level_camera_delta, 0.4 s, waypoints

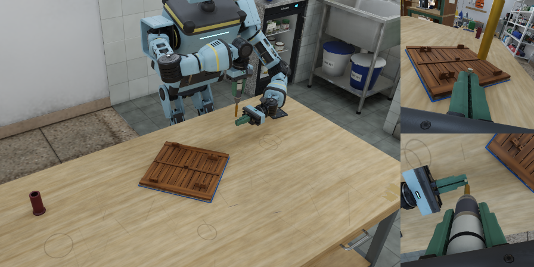R 188 855 1557, 0 100 0, -82 0 -57, 31. L 202 1014 1555, -80 6 -60, -60 0 80, 2. Base. Camera 1143, 1 57 82, 100 -3 0

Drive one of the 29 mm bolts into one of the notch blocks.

R501501500500500500470 L500500501500500500498 B500500500
